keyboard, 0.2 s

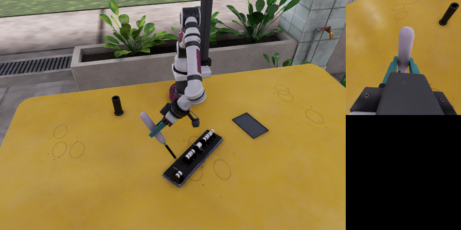R -86 689 657, -61 79 8, 31 15 94, 29. Camera 860, -2 68 73, 100 2 0

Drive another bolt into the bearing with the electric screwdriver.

> d26 r19 s26 i4 q5 j11 x29
